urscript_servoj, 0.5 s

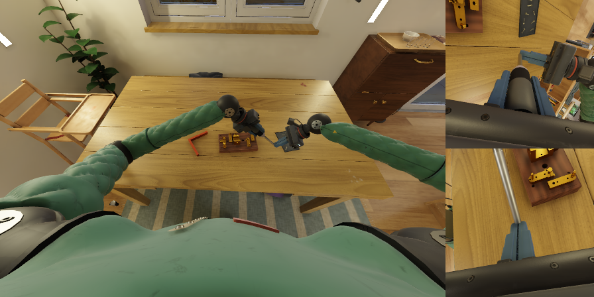R joints 35 68 -59 119 -87 54 -54, 579 -262 119, -1 62 -79, 100 0 -1, 0. L joints 44 27 -62 120 65 -66 76, 578 -147 218, 0 -71 -71, 0 -71 71, 31. Torso joints 777. Camera 132 -1 762, 54 3 -84, 4 -100 0
servoj([0.6137, 1.1811, -1.0369, 2.0800, -1.5119, 0.9499, -0.9419]) # right
rq_move(254) # right
servoj([0.7610, 0.4704, -1.0902, 2.0896, 1.1340, -1.1565, 1.3182]) # left
rq_move(183) # left
set_torso([0.777])

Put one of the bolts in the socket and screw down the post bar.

servoj([0.6141, 1.1798, -1.0367, 2.0804, -1.5115, 0.9505, -0.9403]) # right
rq_move(224) # right
servoj([0.7615, 0.4719, -1.0895, 2.0908, 1.1353, -1.1580, 1.3187]) # left
rq_move(206) # left
